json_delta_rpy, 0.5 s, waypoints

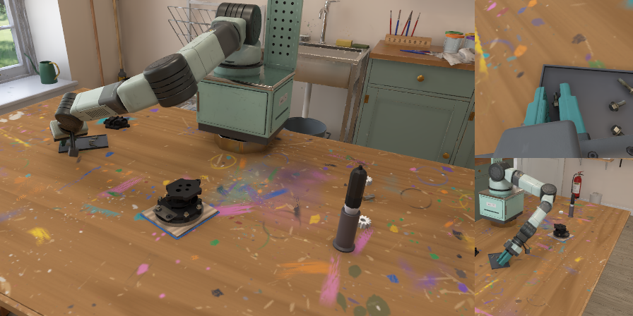R 314 -475 23, -34 -64 -69, -88 48 0, 17. Camera 1057 463 545, -80 -37 -47, -43 90 3

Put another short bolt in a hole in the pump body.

{"arm": {"position": {"x": 0.0, "y": 0.1, "z": 1.2}, "rotation": {"roll": 0.1, "pitch": 0.0, "yaw": 0.0}, "grip": 0.00}}
